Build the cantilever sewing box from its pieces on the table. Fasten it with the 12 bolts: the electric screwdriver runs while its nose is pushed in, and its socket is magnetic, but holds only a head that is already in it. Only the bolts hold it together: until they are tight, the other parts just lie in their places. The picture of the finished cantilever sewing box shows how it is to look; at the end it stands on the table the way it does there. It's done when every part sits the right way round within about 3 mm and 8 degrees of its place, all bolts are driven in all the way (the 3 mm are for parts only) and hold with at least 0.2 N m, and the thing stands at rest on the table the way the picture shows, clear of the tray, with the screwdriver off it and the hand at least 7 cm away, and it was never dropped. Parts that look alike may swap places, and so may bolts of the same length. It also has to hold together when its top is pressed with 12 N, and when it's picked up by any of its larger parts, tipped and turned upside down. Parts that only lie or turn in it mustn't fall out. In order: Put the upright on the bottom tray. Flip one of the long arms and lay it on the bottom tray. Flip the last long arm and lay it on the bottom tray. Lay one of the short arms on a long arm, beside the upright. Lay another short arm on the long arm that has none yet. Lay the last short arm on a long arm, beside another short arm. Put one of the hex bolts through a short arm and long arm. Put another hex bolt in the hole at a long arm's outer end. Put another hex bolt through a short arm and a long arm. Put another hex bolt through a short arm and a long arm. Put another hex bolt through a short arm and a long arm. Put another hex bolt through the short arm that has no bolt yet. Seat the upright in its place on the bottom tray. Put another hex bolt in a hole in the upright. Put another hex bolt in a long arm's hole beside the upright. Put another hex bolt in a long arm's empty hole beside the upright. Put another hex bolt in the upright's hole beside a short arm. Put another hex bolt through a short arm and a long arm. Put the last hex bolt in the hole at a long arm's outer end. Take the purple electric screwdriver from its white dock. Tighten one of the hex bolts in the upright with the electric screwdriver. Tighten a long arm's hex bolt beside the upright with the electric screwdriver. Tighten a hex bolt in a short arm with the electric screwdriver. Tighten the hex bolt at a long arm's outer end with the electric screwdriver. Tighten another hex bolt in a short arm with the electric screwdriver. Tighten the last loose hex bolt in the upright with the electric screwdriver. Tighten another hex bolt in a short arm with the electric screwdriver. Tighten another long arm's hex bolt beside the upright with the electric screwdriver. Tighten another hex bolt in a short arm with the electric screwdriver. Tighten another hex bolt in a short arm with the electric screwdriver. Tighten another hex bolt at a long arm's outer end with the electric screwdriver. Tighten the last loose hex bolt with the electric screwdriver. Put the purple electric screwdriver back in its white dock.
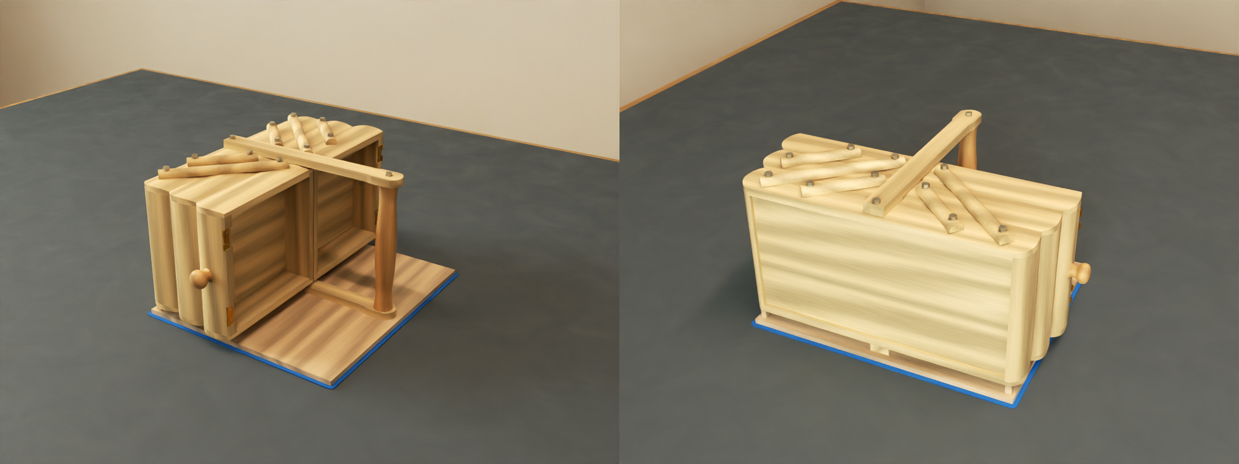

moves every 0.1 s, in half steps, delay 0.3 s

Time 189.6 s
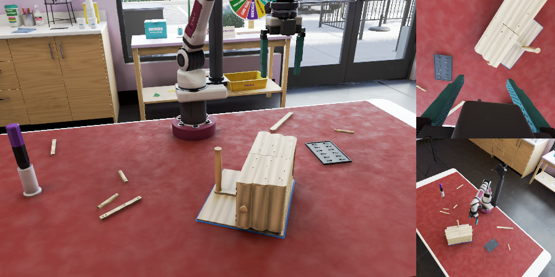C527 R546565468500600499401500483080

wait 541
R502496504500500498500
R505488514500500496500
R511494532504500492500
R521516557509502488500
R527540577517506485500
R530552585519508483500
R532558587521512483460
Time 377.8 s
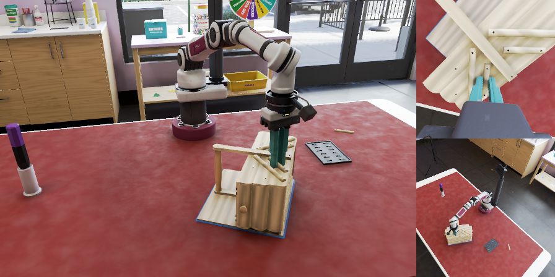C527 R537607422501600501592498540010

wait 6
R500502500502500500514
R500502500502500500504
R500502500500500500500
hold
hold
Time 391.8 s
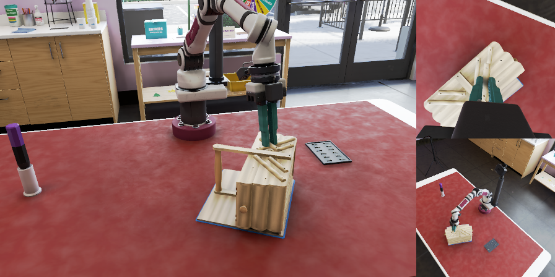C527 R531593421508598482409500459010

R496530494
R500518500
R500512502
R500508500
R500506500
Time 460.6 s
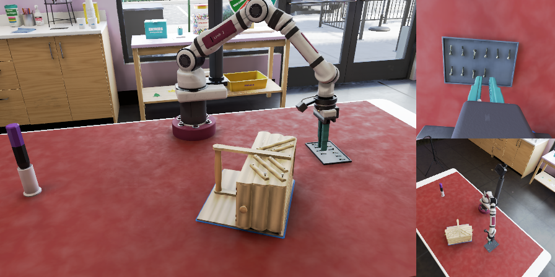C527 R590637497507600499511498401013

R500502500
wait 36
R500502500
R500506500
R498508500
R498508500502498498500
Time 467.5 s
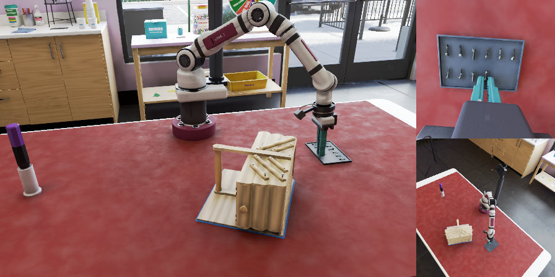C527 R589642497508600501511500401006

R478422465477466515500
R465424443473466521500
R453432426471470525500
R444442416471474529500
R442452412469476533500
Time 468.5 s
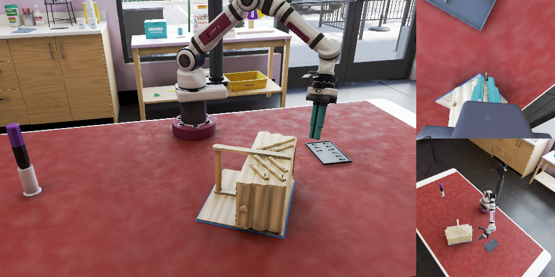C527 R572613470482591464556479420006

R446458404470490543500
R444458406472492543500
R442458408472496541500
R440458409470498541500
R442462408470500541500
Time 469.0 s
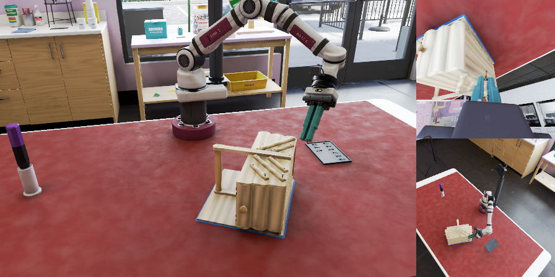C527 R559602446458569440571483432006

R444470410472504539500
R451484422474504535500
R461506444479502529500
R476522465487500523500
R491526484495500514500
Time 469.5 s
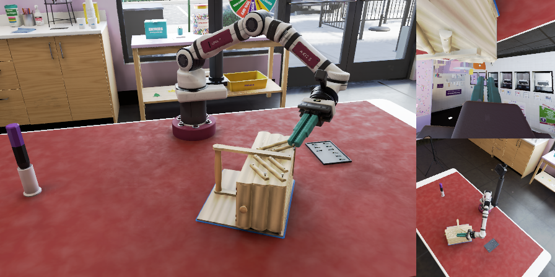C527 R544593423439535429574493433006

R498520494
R498514500
R496510500
R498508500
R500506500
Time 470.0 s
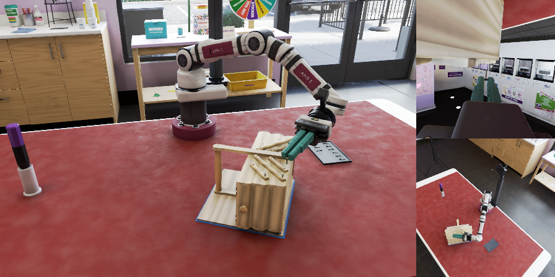C527 R540597417435521427574498433006

R500504500
hold
hold
hold
hold
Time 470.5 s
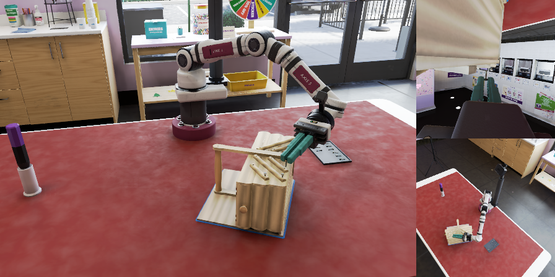C527 R540599417435521427574498433006

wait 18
R498502502498502500500
R496504502498504502500
R498504502
R500504500
R500504500
R500506500
R500506500
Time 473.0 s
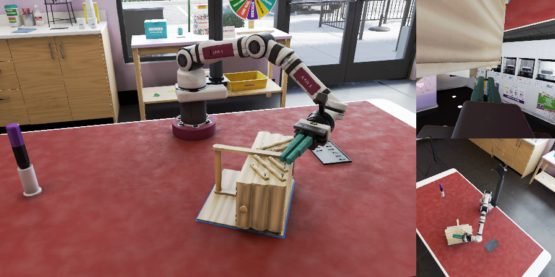C527 R540600418433520428573498432006

R500506500
R500504500
R500504500
R500504500
R500504500
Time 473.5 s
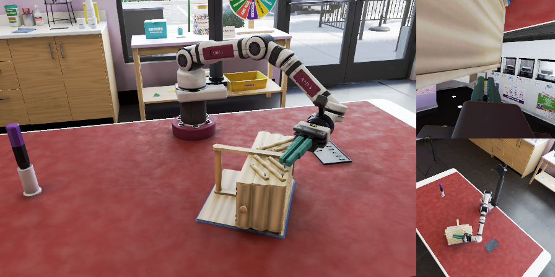C527 R540601418434520428573498432006

R500504500
R500504500
hold
R500502500
hold
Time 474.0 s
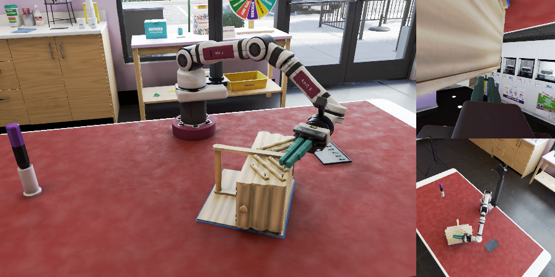C527 R540602418434520428573498432006

hold
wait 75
R500500500500500500514
R500500500500500500507
hold
hold
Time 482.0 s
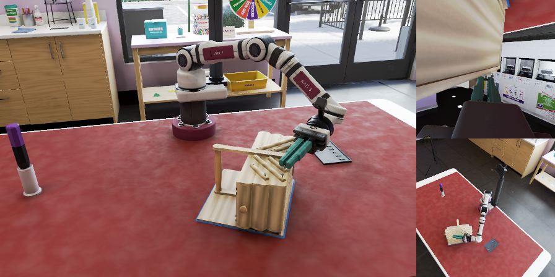C527 R540603417434519428573498432006

hold
R504488502500500496500
R508470506502500492500
R523468523505500484500
R540476546509498476497
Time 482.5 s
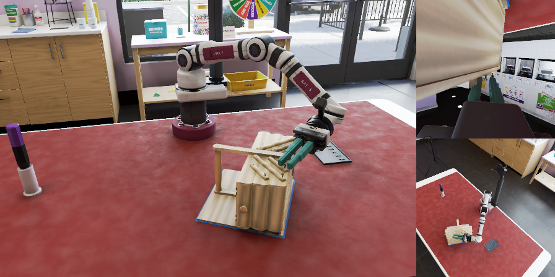C527 R540602418434519428573498432013

R555494564513496469507
R565512571516496465500
R571526575518498463500
R573532575520500461500
R571536575520502459500
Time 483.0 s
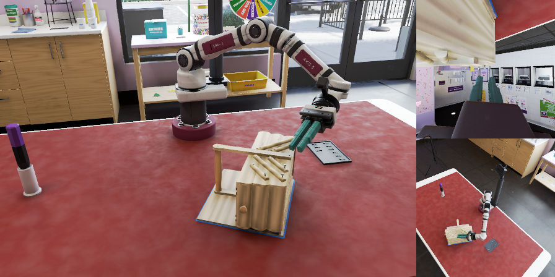C527 R549597428441537428574489434010

R571536577520504459500
R571534577522506459500
R569534575522506459500
R569534575522508459500
R569534577522510461500
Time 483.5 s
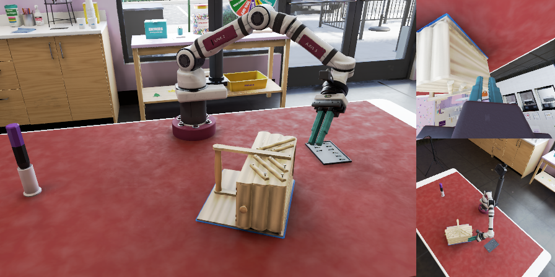C527 R567605447459565437567475430010

R571534577524512461500
R571534577524514463500
R569538577526516463500
R565544575526518465500
R561556569527522469500
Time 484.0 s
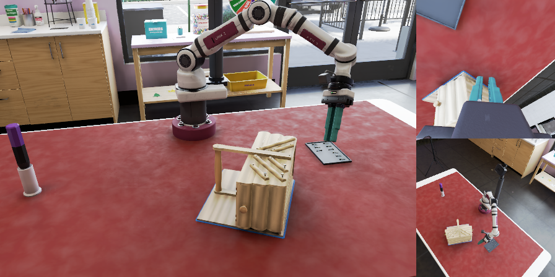C527 R584614467480587454551469420010

R557568560529524473500
R542572542527524477500
R525566525521524481500
R511552512515518487500
R504538504508510494500
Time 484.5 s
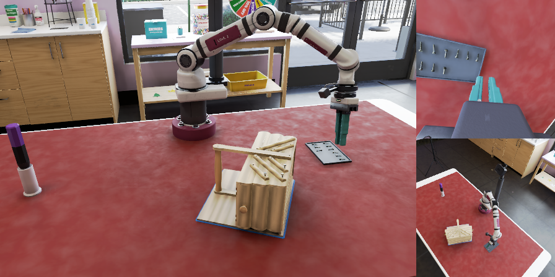C527 R600628485498597477527478406010

R500526500504504498500
R500516500
R500508498
hold
hold
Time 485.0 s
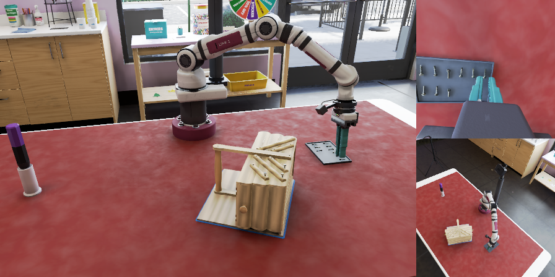C527 R602639487503599486515486402010

R500500500
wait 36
R500502502500502500500
R498506502500504500500
R498510502500506500500
R496510500500506500500
R498508500500506500500
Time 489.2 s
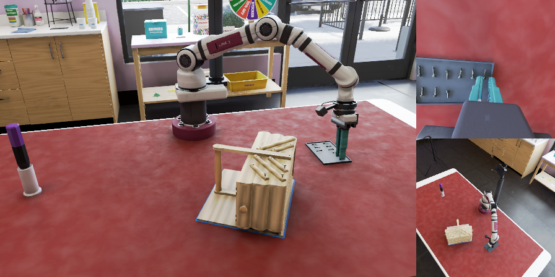C527 R602639487503599486515486402010

hold
R500502500500500500490
hold
hold
hold
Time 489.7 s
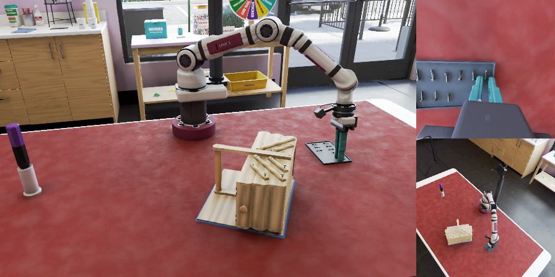C527 R601641487502599486510486402010

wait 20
R500486500502506498500
R500468500504514496500
R494450494512530493500
R485440489518546491500
R475438481522556491500
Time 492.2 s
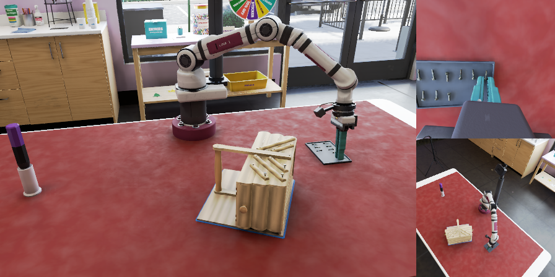C527 R601639487503599487508487401006

R467442473526558493500
R460448466528560495500
R456452464528560495500
R454460462528560495500
R454468460530560495500
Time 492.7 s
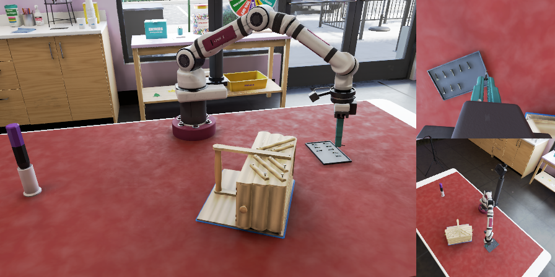C527 R596624482508600502465505407006

R452472458532558495500
R450472458532558495500
R450472458532556495500
R448472456532556495500
R448474456534556495500
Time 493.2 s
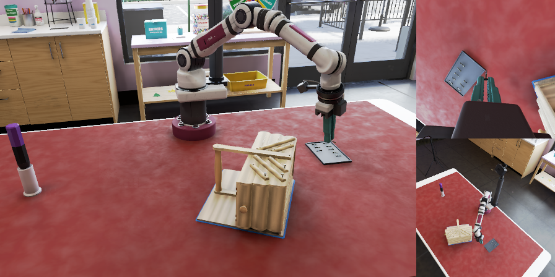C527 R585615471520596521423529443006

R450474458536554492500
R450474460536554490500
R450474458538552490500
R450474458540552488500
R452472458540550488500
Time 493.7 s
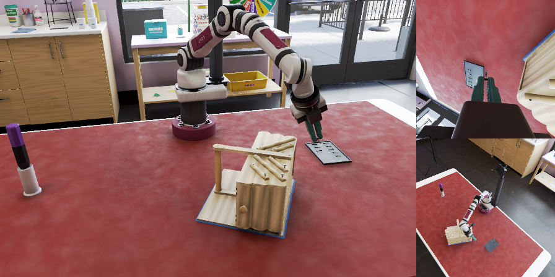C527 R572607459540585535410543498006

R450472456539550486500
R450472454541548484500
R448472456543546482500
R448472456543546480500
R446472456543544478500
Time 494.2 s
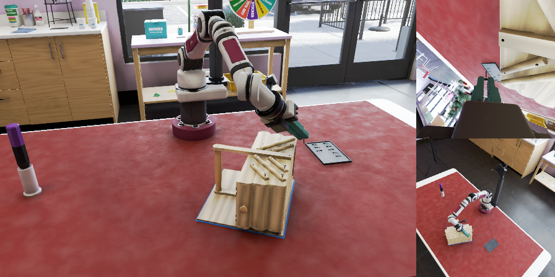C527 R558600447565566537427543553006

R444472456545542474500
R444478454545540472500
R446486454545538472500
R456506462541530474500
R469524473535522478500
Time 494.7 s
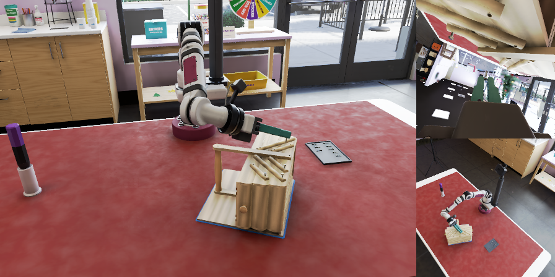C527 R543593435589537527463524590006

R485528487523512487500
R496522496
R500516500
R500514500
R500510498
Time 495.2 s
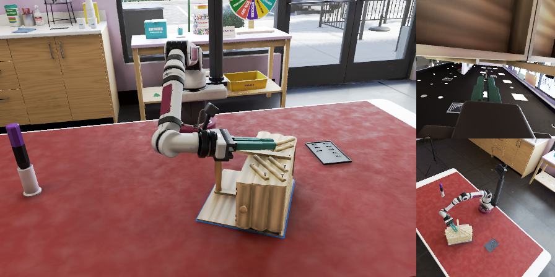C527 R535596428598514516484499599006

R502506498
R502504500
hold
hold
hold
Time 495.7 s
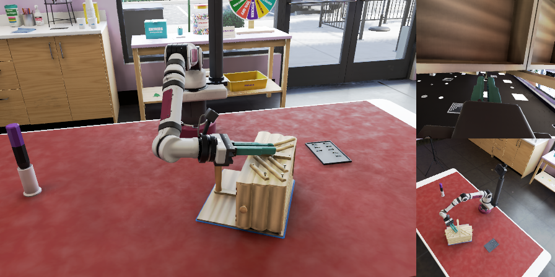C527 R535599428598514516484500599006

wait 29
R498500500
R496502502498500500500
R494504502
R496504500
R498504500500500502500
R500504500
R500504500
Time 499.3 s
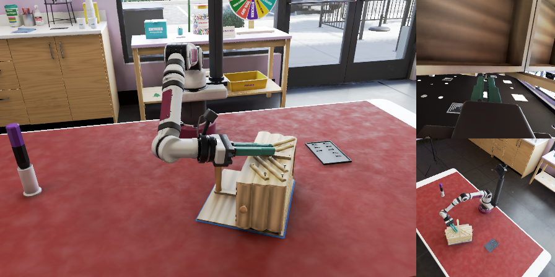C527 R534599428598514516484500599006

R500504500502502500500
R500506498504502500500
R500506498
R502506500
R502506500
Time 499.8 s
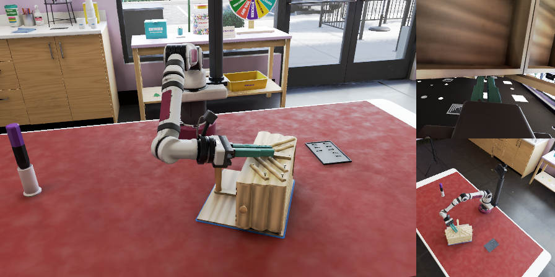C527 R534601428598515515484500599006

R500504500
hold
R500502500
hold
R500502500
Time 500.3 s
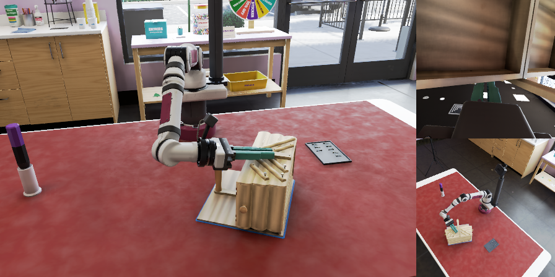C527 R534602428598514515485499599006

hold
hold
hold
hold
hold
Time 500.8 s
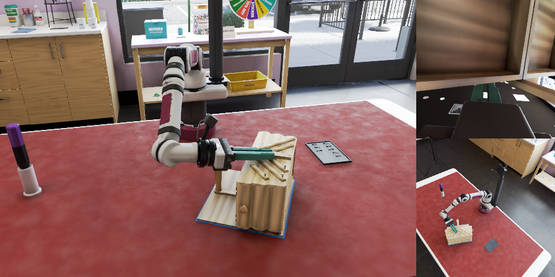C527 R534602428598514515485499599006

hold
hold
hold
hold
hold
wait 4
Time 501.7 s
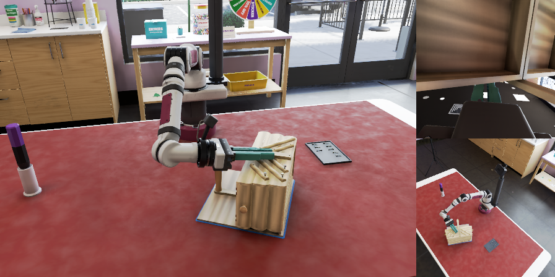C527 R534602428598514515485499599006

hold
hold
hold
hold
hold
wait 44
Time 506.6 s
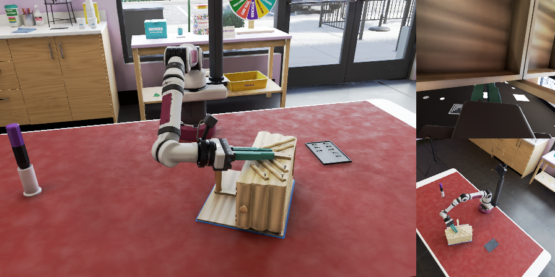C527 R534602428598514515485499599006

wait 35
R500500500500500500515
R500502500500500500507
hold
R500500500
hold
R498488500500500502500
R498470500500498506500
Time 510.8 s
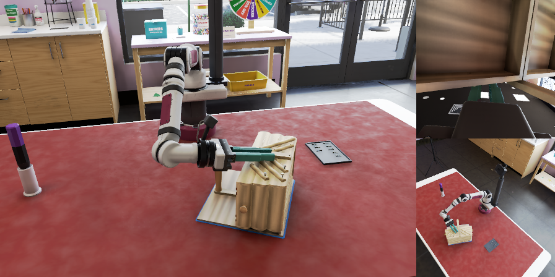C527 R534603428598514515485499599013

R506452510503496516500
R521444523507492530500
R540456544516488541500
R559480567522484547500
R570504579524482551500
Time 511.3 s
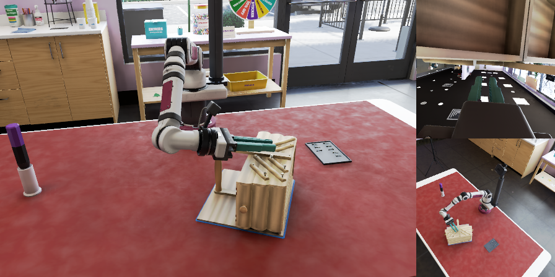C527 R535596429596522517483496599013

R570520581520482553500
R566530581516484555500
R564530583510486554500
R566530583504486552500
R568530583500486550500
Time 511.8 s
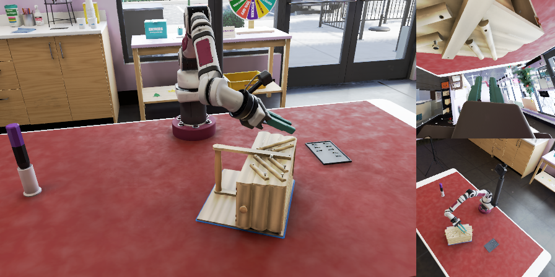C527 R551594447575556535478470593013

R568530583494488546500
R566528583488488543500
R566528583484490539500
R566528579482490535500
R563530575479492529500
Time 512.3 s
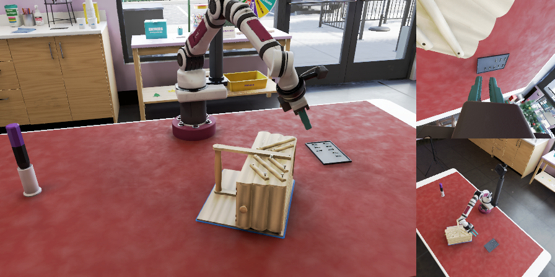C527 R569602469539582541484462591013

R563534573477492525500
R559548569475494523500
R555564564473496521500
R544578554475500519500
R534588543475504517500
